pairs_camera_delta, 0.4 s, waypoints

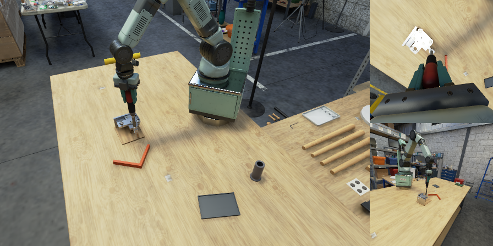R -240 -104 1030, -1 74 68, 99 9 -9, 31. Camera 841, 1 -75 -66

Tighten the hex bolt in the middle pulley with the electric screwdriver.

position x=+0 y=+4 z=+3 rotation rx=+0.1 ry=+0.0 rz=+0.0 grip=-31
